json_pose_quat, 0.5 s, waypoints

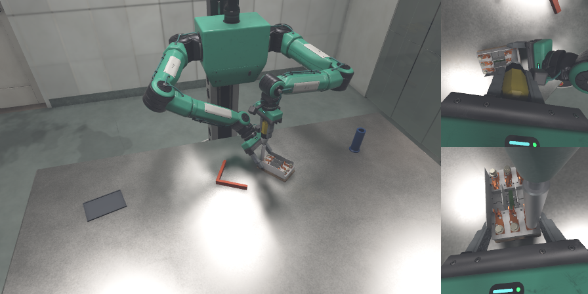R 561 20 27, 59 43 -68, 59 -81 0, 79. L 570 -3 193, 0 -2 -100, -96 -28 0, 33. Base. Camera 1457 -415 943, -74 19 -65, 25 97 -1
{"right": {"position": [0.561, 0.020, 0.027], "rotation": [0.124, -0.871, -0.284, -0.380], "gripper": 0.079}, "left": {"position": [0.570, -0.003, 0.193], "rotation": [0.006, 0.799, -0.601, 0.007], "gripper": 0.033}, "base": [0.000, 0.000, 0.000]}

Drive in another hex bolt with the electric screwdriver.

{"right": {"position": [0.561, 0.019, 0.020], "rotation": [0.121, -0.875, -0.284, -0.373], "gripper": 0.069}, "left": {"position": [0.571, -0.002, 0.186], "rotation": [0.005, 0.800, -0.601, 0.004], "gripper": 0.000}}
